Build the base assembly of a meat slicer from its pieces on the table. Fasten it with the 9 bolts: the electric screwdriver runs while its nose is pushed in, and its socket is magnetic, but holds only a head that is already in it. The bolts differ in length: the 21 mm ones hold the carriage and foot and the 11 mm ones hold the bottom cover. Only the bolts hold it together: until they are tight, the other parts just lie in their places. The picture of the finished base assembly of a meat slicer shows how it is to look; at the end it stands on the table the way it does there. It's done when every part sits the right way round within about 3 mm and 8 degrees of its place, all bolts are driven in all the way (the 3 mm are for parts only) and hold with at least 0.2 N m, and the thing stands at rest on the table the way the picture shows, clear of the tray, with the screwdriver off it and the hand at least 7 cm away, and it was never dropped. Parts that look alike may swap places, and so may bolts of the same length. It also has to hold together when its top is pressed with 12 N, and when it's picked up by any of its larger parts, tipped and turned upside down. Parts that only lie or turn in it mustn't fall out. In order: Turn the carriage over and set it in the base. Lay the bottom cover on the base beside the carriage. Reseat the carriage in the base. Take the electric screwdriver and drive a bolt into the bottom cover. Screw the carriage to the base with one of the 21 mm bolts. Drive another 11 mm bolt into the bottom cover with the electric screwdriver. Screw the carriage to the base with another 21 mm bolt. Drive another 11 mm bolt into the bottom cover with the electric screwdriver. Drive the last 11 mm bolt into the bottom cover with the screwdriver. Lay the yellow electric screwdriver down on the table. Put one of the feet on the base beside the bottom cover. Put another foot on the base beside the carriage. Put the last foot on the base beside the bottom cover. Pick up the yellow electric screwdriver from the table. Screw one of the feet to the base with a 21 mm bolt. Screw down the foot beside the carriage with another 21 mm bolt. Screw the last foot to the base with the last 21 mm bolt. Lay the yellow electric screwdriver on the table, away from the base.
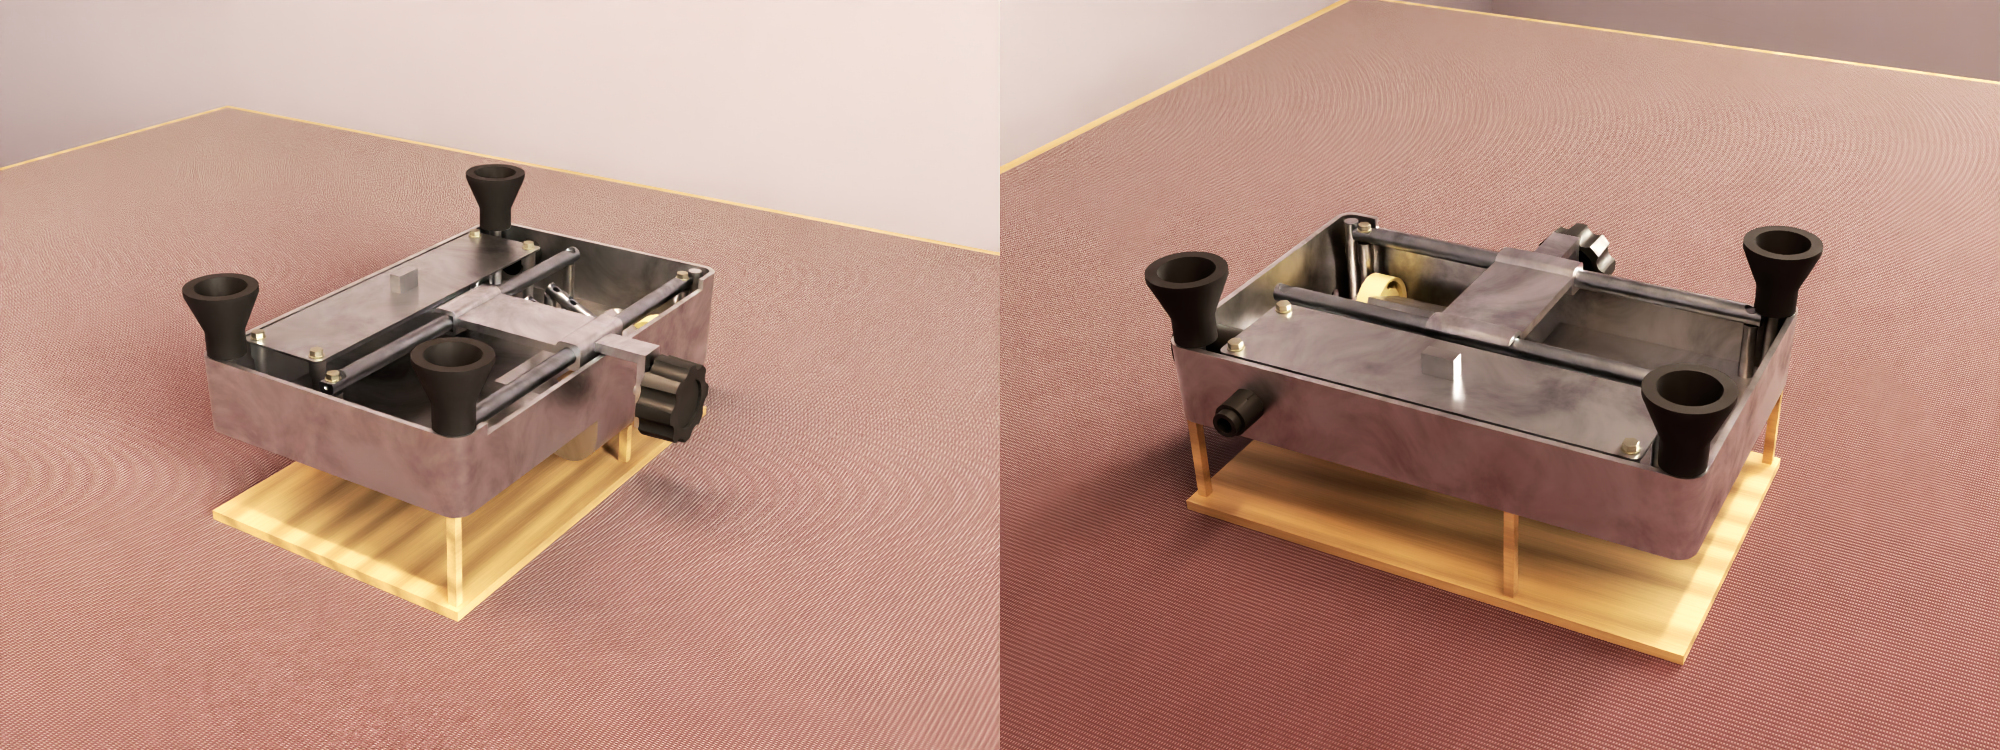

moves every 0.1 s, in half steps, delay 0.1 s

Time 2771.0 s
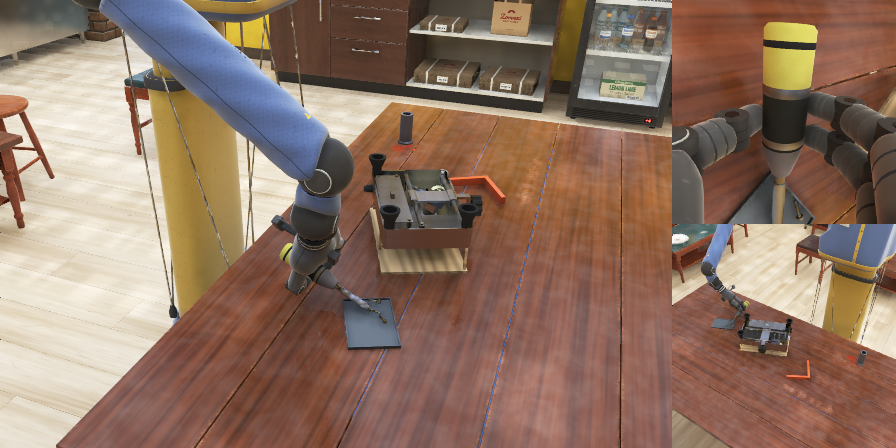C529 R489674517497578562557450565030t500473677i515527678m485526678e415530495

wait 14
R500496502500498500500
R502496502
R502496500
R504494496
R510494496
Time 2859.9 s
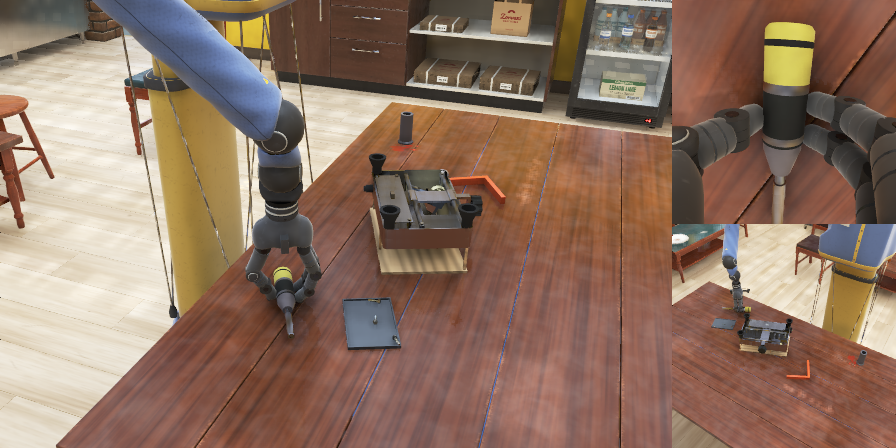C529 R475683512499600508599499516031t500473677i515526678m485526678e403515494

Rt500498500i500502500m500502500
Rt500497500i500503500m500503500
Rt500495500i500504500m500504500
R500498502t500492500i500508500m500507500
Rt500494499i500505500
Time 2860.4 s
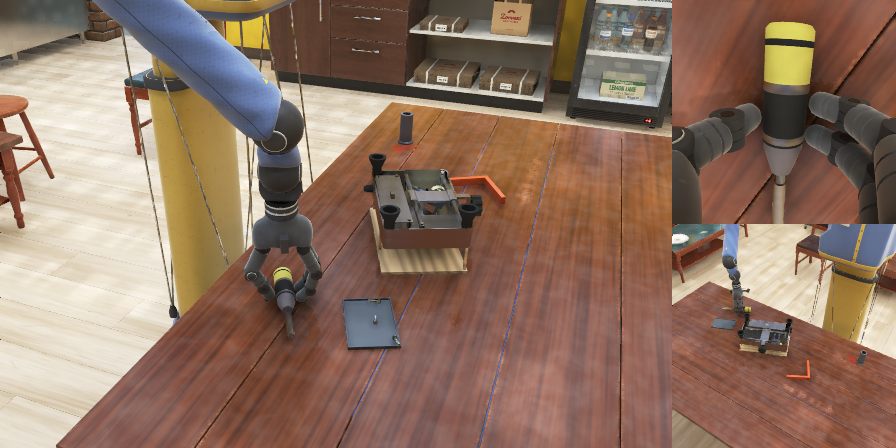C529 R475682512500600508599499516040t500468677i515531678m485531678e403515494

hold
hold
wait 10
Rt500501500i500498500m500498499
R498498502492502500500t500502500m500497499
R496502502484502498500t500506499i500495499m500495499
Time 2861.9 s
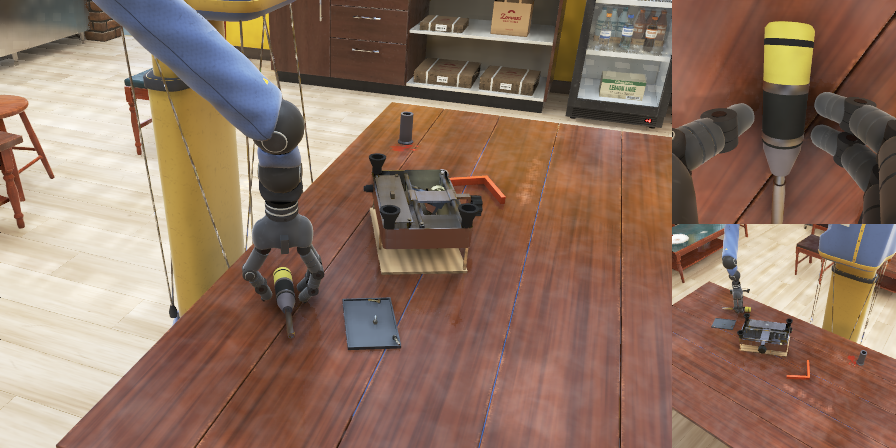C529 R475683512499600507599499516049t500463676i515534678m485535678e403515494

R496502504486500498500t500510498i500493499m500492499
R498500504t500500501i500501500m500500501
Rt500497501i500503501m500502501
Rm500504501
Rm500502500
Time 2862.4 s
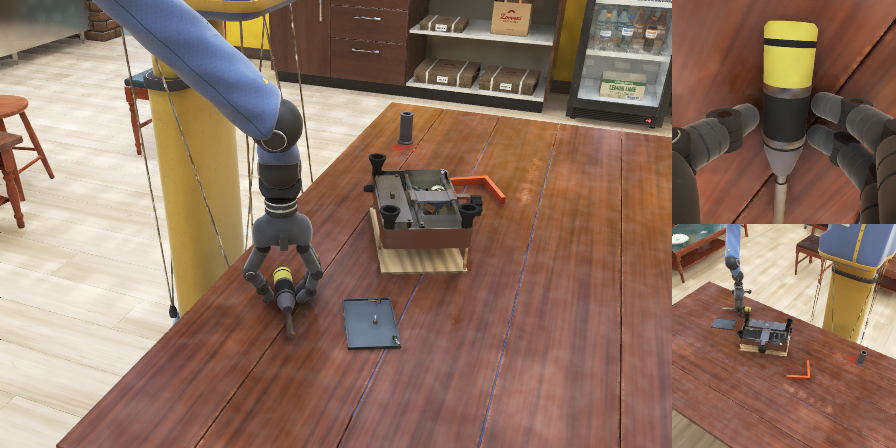C529 R475684512500600500599500515043t500466676i515533678m485532678e403516494

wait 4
Rt500503500i500496500m500496500
Rt500505500i500494500m500495500
Rm500495500
Rt500505500i500494500m500495500
Rt500505500i500499500m500495500
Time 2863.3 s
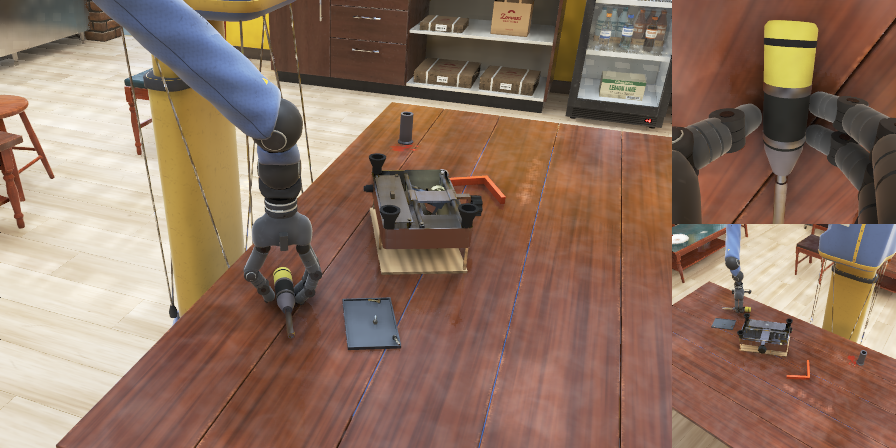C529 R475683512500600500599500515036t500470676i515529678m485529678e403516494

Rt500505500m500499500
Rt500506498i500494498m500495498
Rt500513495i500486496m500488496
Rt500520492i500480494m500481494
Ri500482494m500482494
R498496502i500482494
Rt500520492
hold
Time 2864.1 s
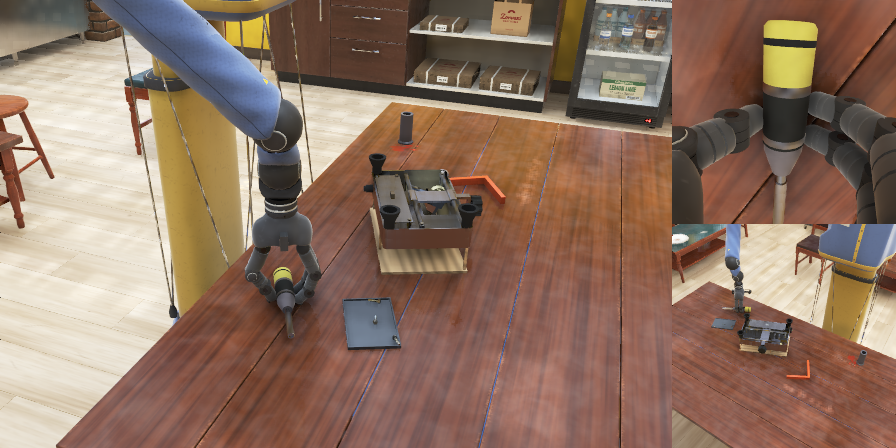C529 R475684512500600500599500515031t500474676i515527678m485527678e403516494

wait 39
Ri500482494
hold
hold
hold
hold
hold
hold
hold
hold
hold
hold
R498494502
R498478502
R498456500t500520493
R502440494500494494500
R506440486498486486500
R510450480498480478500
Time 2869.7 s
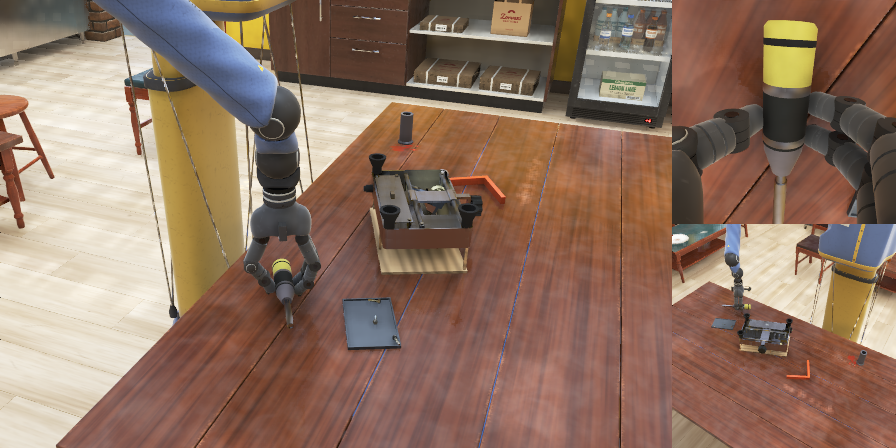C529 R475677511502600500599498517031t500473676i515527678m485527678e398512494

R514462474500476474500
R518468466500474474500
R526468462500472476500
R544466470502470486500
R564464481504472500500
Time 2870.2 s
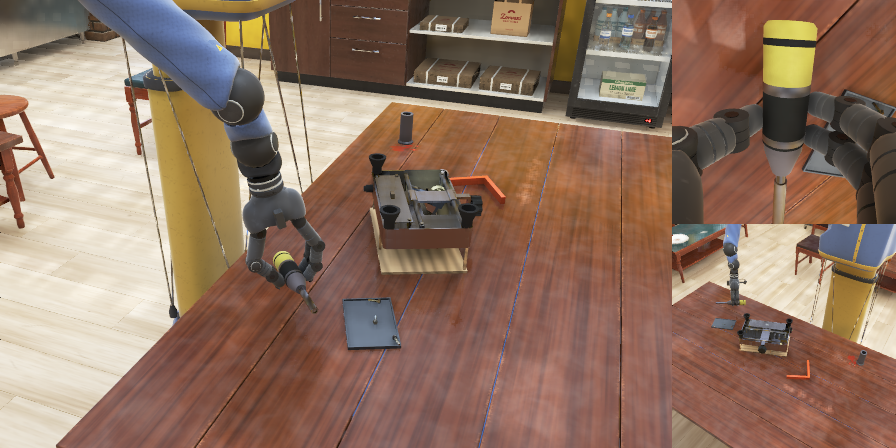C529 R480667503523597502590478538031t500473676i515527678m485527678e384504497

R576470493508482516500m500483495
R574480505510492528500
R568486513510500536500t500520492e634538477
R560488517510504538500
R554490522510506538500
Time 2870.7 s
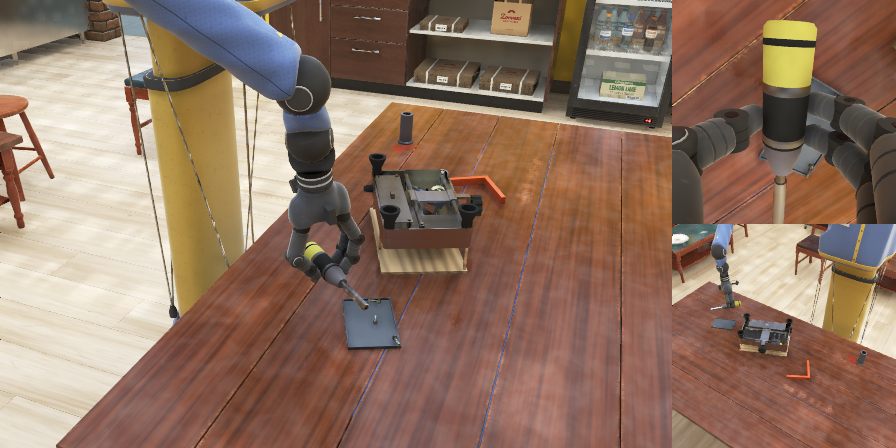C529 R497662502507599513586488549031t500473676i515526678m485527678e403511493

R546496528510508538500
R542500528510510538500
R540504526510510536500
R532510524508508530500e628526517
R524516518504506522500e608514519
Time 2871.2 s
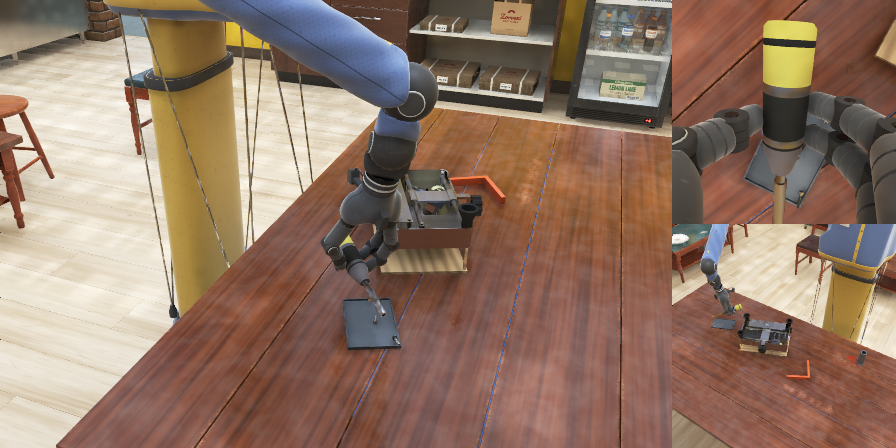C529 R509662507477594524590511543031t500473676i515527678m485527678e439520493

R512522510502504512500
R502528506
R496520504
R500502502
hold
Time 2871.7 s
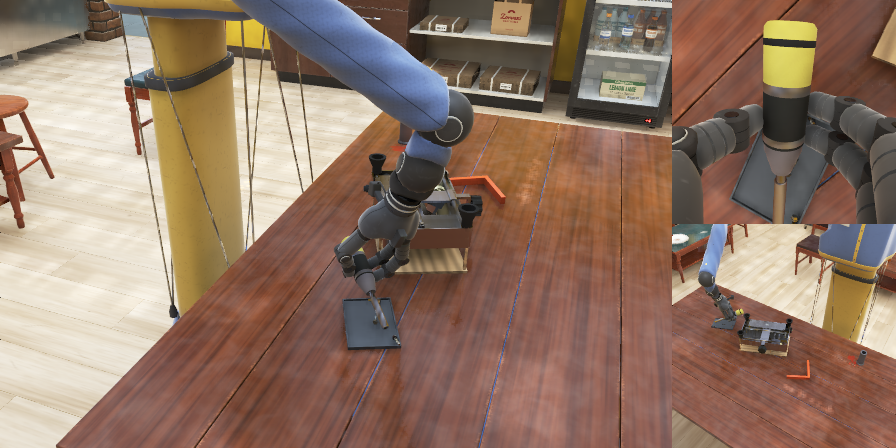C529 R513668510468591528589519541031t500473676i515527678m485527678e454523496

hold
hold
hold
hold
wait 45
R504492500504502500500
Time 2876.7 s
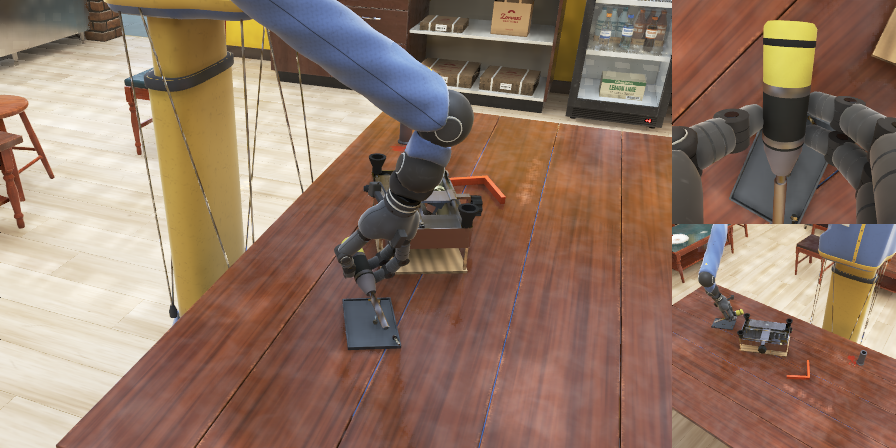C529 R513669510468591527589519540031t500473676i515527678m485527678e454523496

R516488494512506500500e530500506
R524484488518510500500e546496510
R528482484520510500500
R522484486518510502500e548506514
R516488490516508502500
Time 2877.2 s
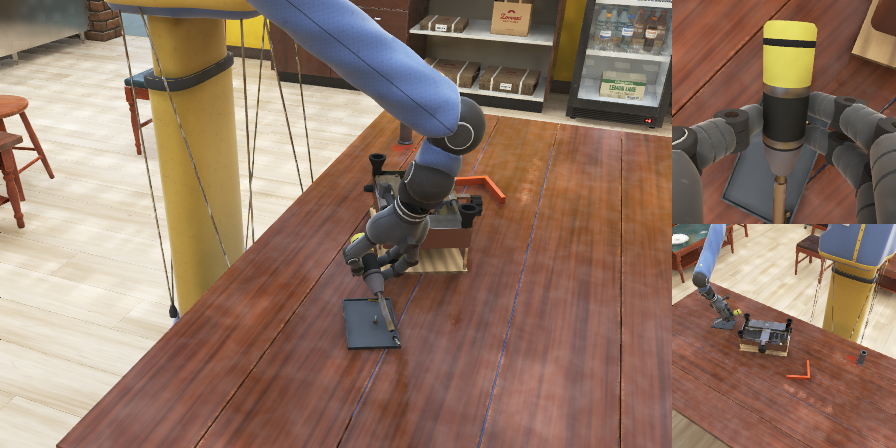C529 R518666507470587540592515537031t500473676i515527678m485527678e460523497

R514488492512506500500e538506512
R506490496
hold
hold
hold
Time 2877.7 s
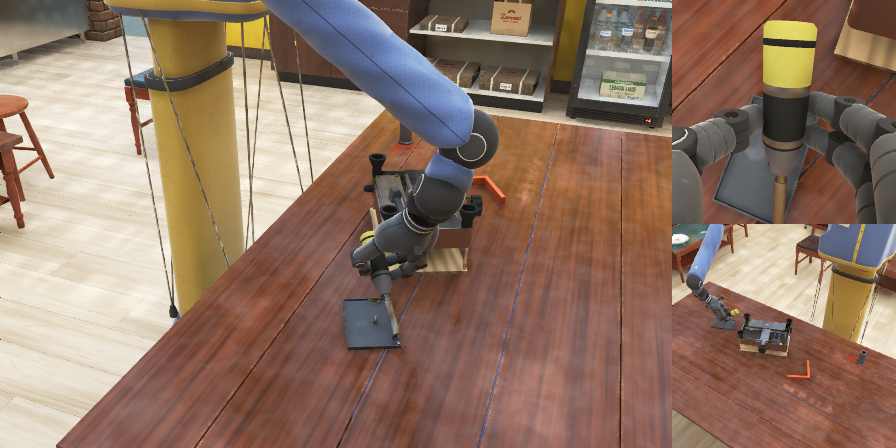C529 R520665505472583549593512534031t500473676i515527678m485527678e465523499

hold
hold
hold
hold
hold
Rm500482494
hold
hold
Ri500483495
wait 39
R500498502
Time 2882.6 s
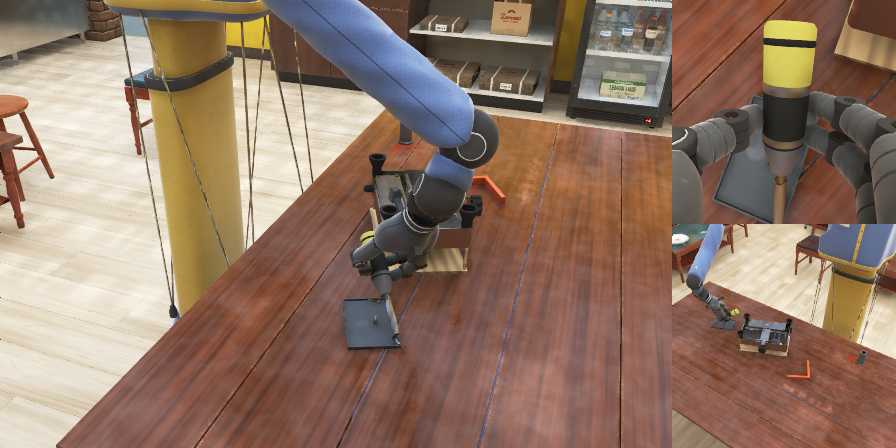C529 R520665505472583548593512534031t500473676i515527678m485527678e466523499

R500500502
R498502502
R496502502500500498500
R498500502i500482494
R498498504
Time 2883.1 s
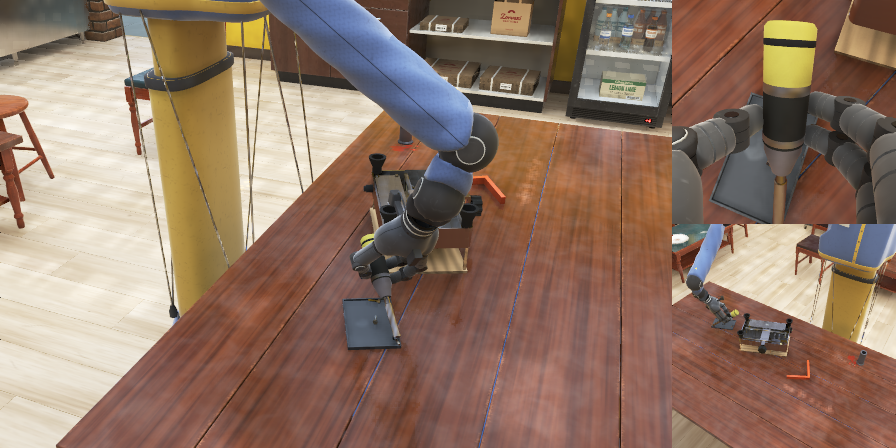C529 R520667505472583549593511534031t500473676i515527678m485527678e466524499

R498496506
R498496508
R498494508
R496494510
R496494508
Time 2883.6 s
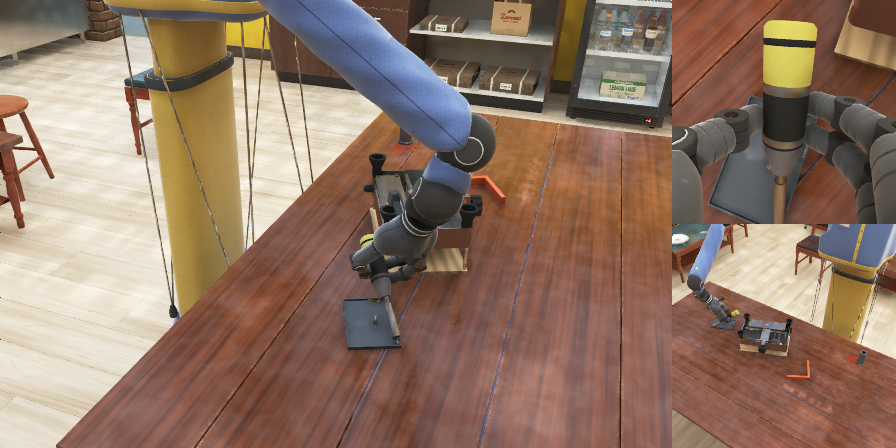C529 R520667506472583548593511534031t500473676i515527678m485527678e465524499

R498494508
R498494508
R498496508
R498494508
R498492506
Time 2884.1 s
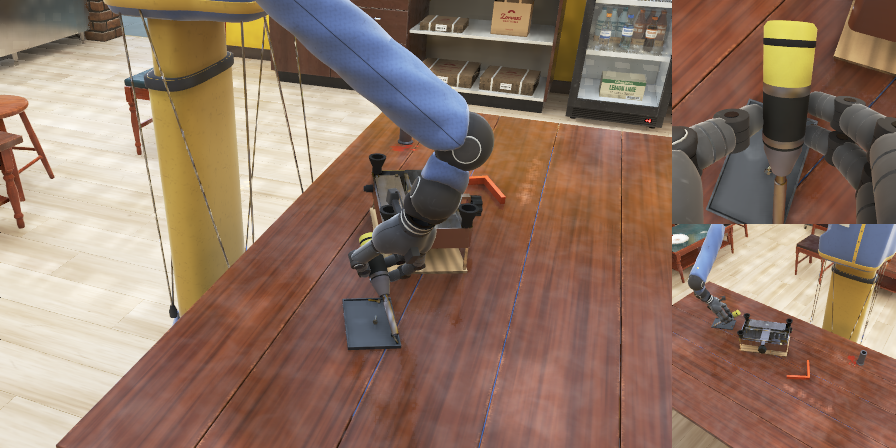C529 R520667508472583548593511534031t500473676i515527678m485527678e464524498

R498488502
R494488502498500498500
R486494510490504490500
R476502516484508482500
R474506520480508476500
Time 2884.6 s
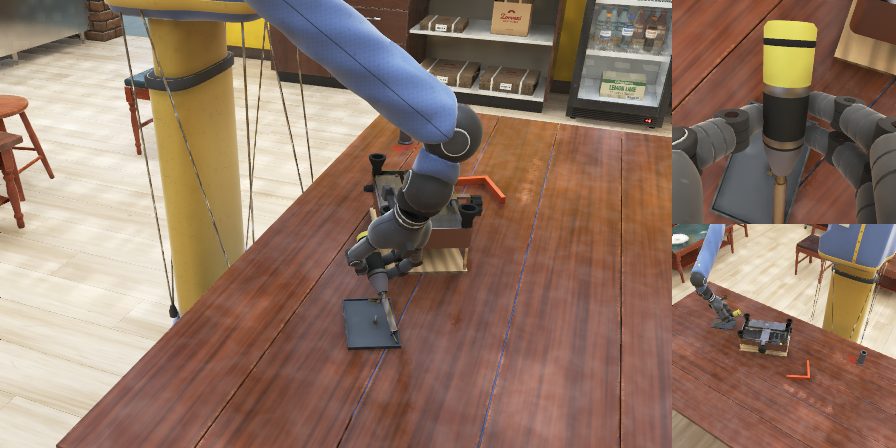C529 R518667509477586545594509532031t500473676i515527678m485527678e458522497

R480506520482508476500
R490500514490506486500
hold
hold
R500496502
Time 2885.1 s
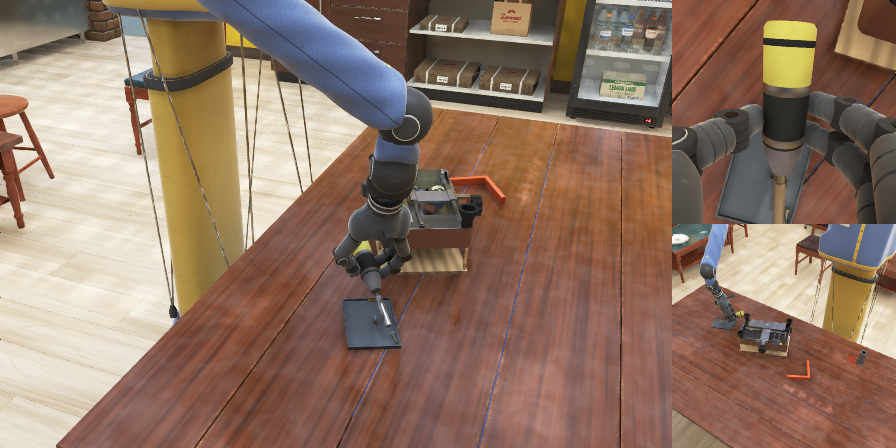C529 R516669512489593536596500528030t500473676i515527678m485527678e440519493

R498494502500500498500
R496494502
hold
hold
hold
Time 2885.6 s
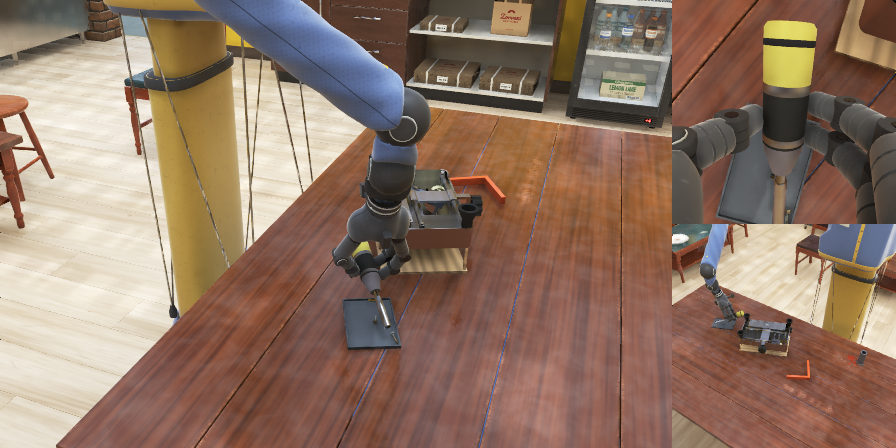C529 R515669512490593536596499527030t500473676i515527678m485527678e438519493

hold
hold
hold
hold
hold
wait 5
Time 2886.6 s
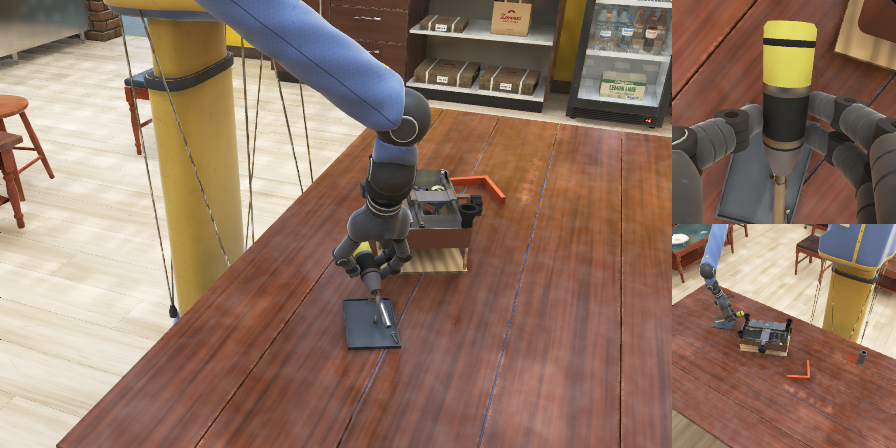C529 R516669512490593536596499527031t500473676i515527678m485527678e439519493

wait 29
Rt500519493
hold
hold
hold
R502498506496496510500
R508504512492490524500
R516508518492486532500e632520527
R516508520492486534500
R512504514492488528500
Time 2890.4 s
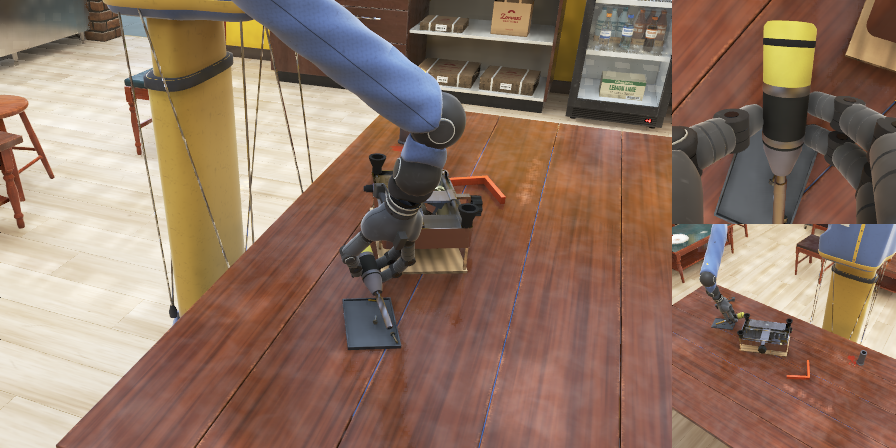C529 R517671514472591532593517534030t500473676i515527678m485527678e454522495

R504504508494492518500
R500506502496496508500
R498510500
R500506502
hold
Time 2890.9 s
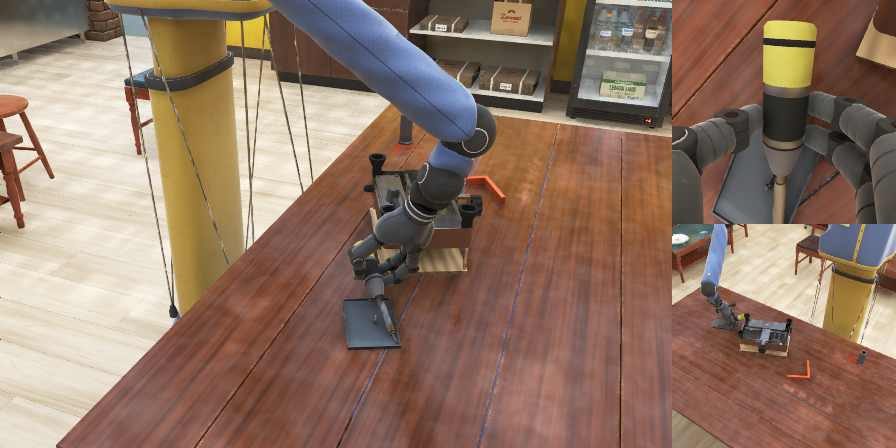C529 R518674514461588527588528538030t500473676i515527678m485527678e469525500

R500496502
hold
hold
hold
hold
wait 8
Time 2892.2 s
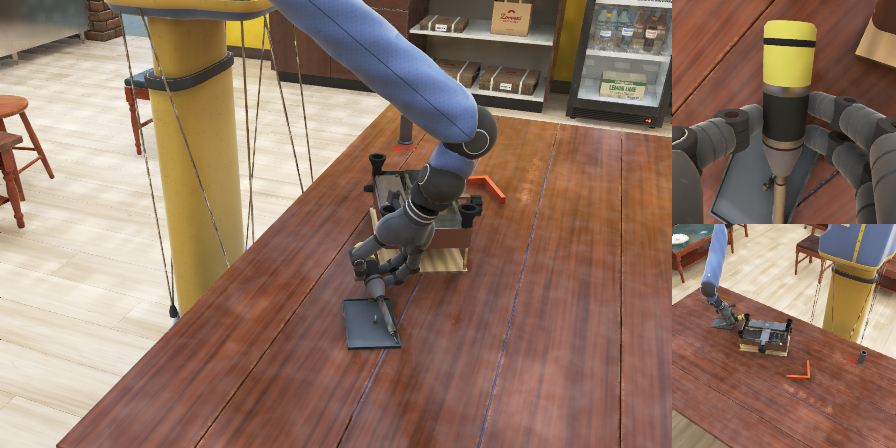C529 R518674514461588527588528538030t500473676i515527678m485527678e470526501

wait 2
R498494500502500502500
R498494500504500502500
R500496500
R500496498
R498494494
R498492492500498502500
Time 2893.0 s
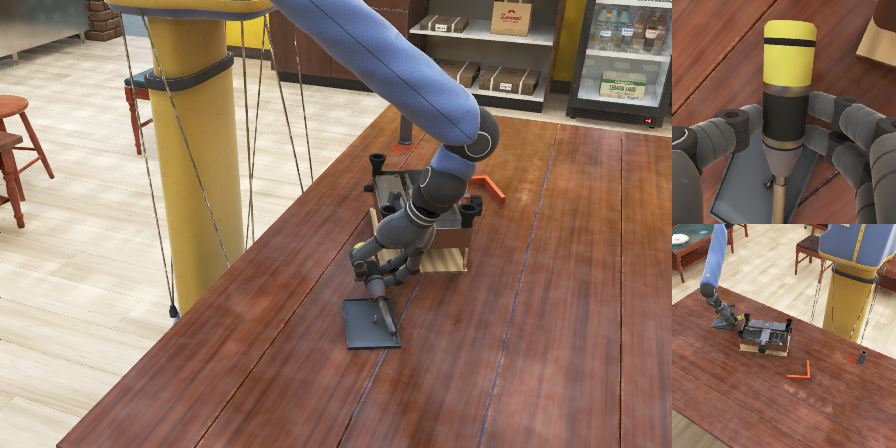C529 R518674514460587528588528538030t500473676i515527678m485527678e471526501

R498494494
R500494498500498500500
hold
hold
hold
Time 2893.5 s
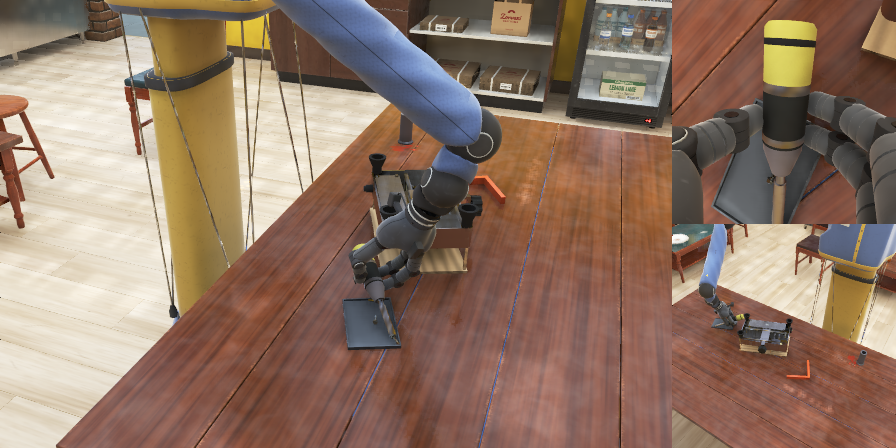C529 R518674512459587527587529539030t500473676i515527678m485527678e471526501

hold
hold
hold
hold
hold
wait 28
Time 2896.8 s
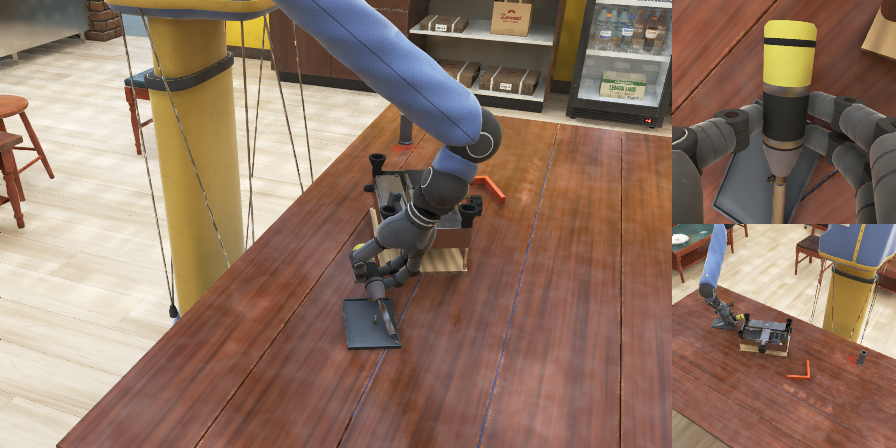C529 R518674512459587527587529539030t500473676i515527678m485527678e472526501

hold
hold
hold
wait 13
R496496502500496500500
R492496502500492500500
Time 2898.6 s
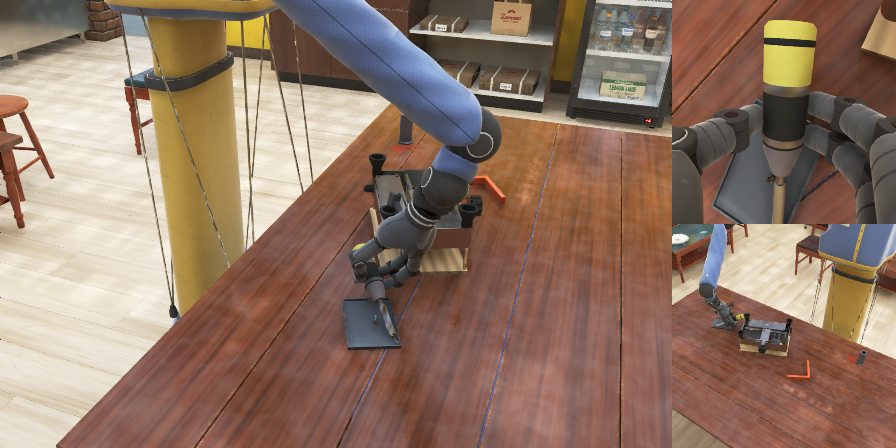C529 R518674512459587527587529539030t500473676i515527678m485527678e472526501

R492494504
R494492504502498498500
R496492504504504488500
R494492502508510478500
R490492500512514472500
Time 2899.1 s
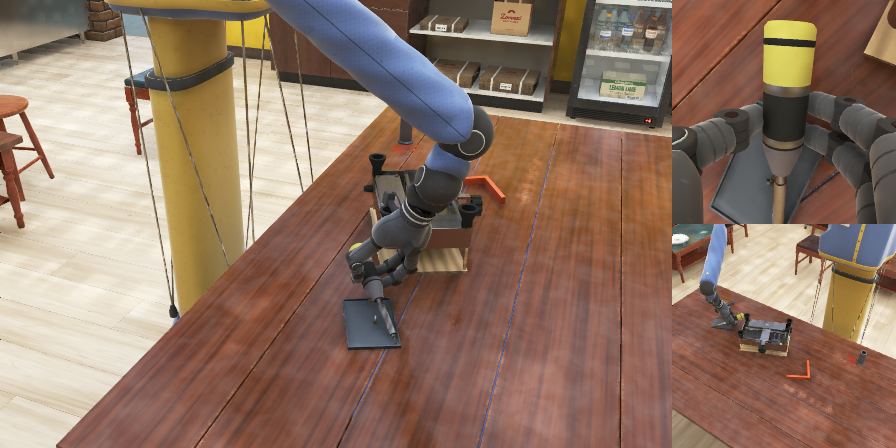C529 R517674512464589528588523541030t500473676i515527678m485527678e468525500

R490494500512514468500
R492494498512514468500
R494494498512514468500
R494496500512514468500
R492496500512514468500
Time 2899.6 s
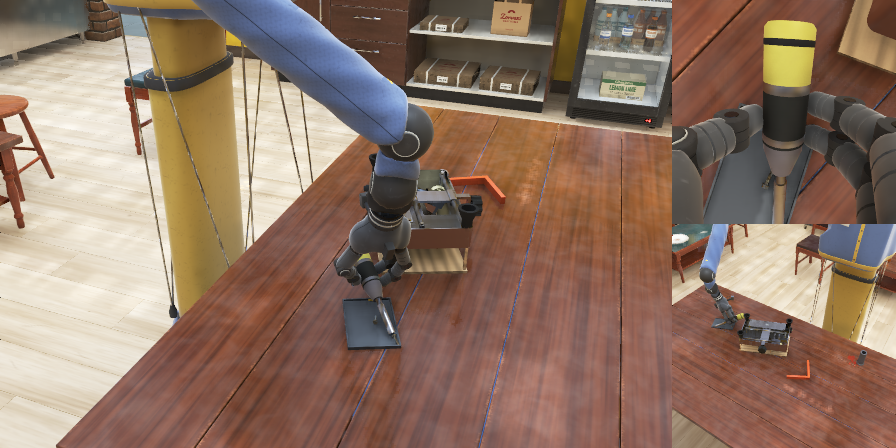C529 R516674512493591540595494531030t500473676i515527678m485527678e442523494

R492496500512514468500
R492496500512514468500
R494494500512514468500t500520493
R494494500512514466500
R494496502512514466500
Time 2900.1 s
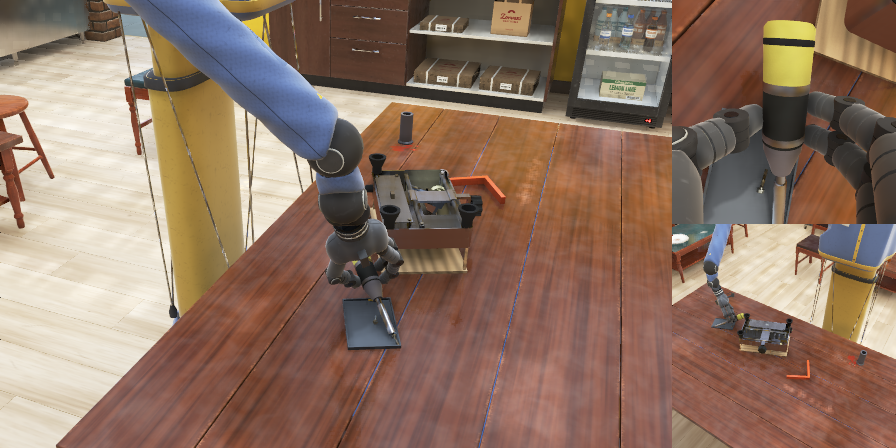C529 R516674512523585548592465517031t500473676i515526678m485526678e420522493

R492498502512514468500
R494496500508510478500m500483494
R496496500
hold
hold
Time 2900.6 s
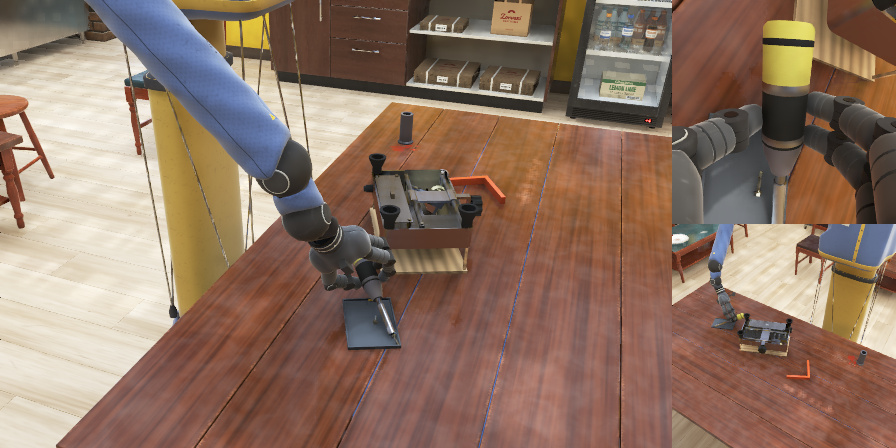C529 R515674512541575551585448508031t500473676i515526678m485526678e409522494

hold
hold
hold
R498494502
hold
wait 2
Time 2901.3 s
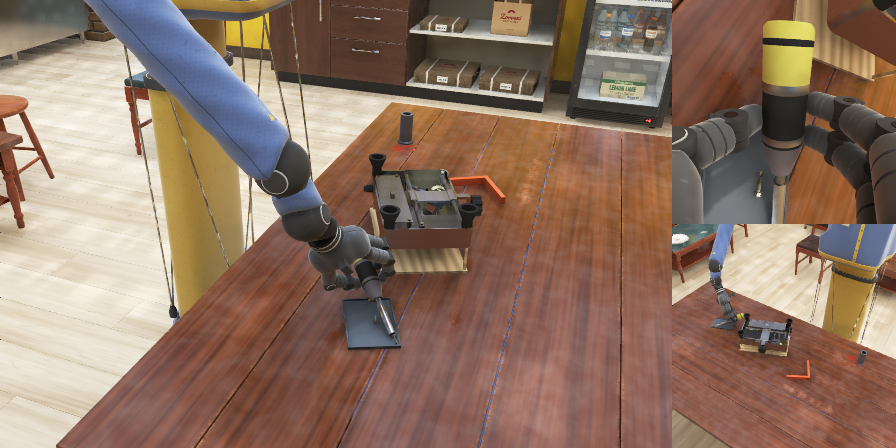C529 R515674512542575551585448507031t500473676i515526678m485526678e408522494

hold
hold
hold
hold
hold
Rt500521492
hold
hold
hold
hold
hold
hold
Ri500483495
hold
hold
hold
hold
hold
hold
hold
hold
hold
hold
hold
hold
hold
Rm500484495
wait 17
R502494502500502500500
R504494504500504500500
R504496504500506500500
R504496504
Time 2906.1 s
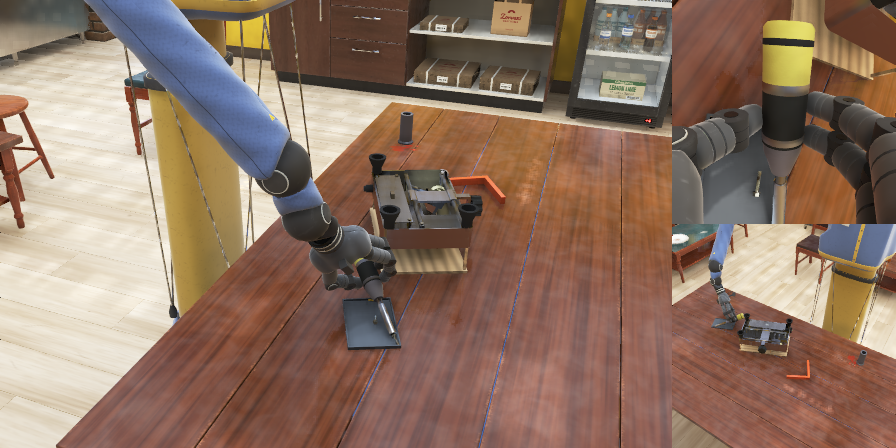C529 R516674512542575550585448506031t500473676i515526678m485526678e408522494

R504496504500504500500
hold
R500496502498502500500
R502494500
R500494498e512502498
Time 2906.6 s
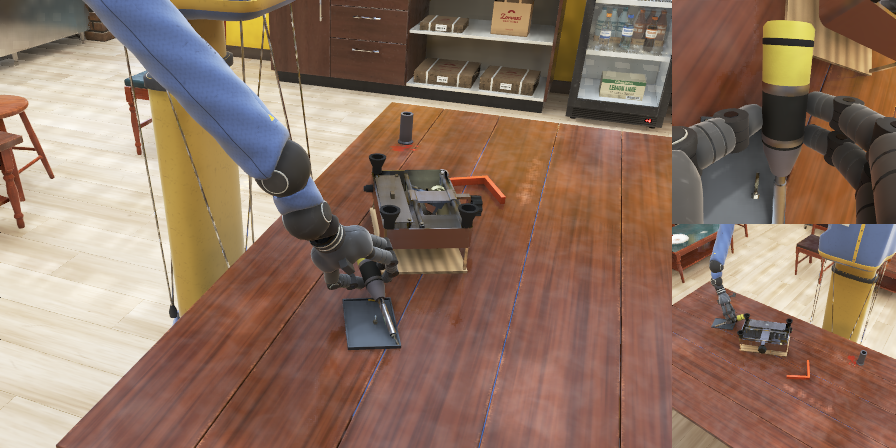C529 R517674512544576549586448503031t500473676i515526678m485526678e408522494

hold
hold
hold
hold
hold
